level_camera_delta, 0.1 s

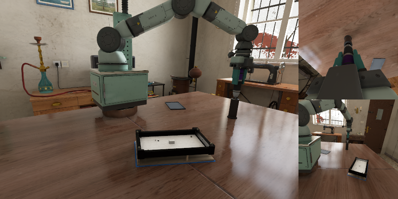R 449 114 779, 0 100 0, -94 0 -34, 32. Camera 307, 0 27 96, 100 -2 0

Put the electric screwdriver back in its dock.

R500512500500500500490
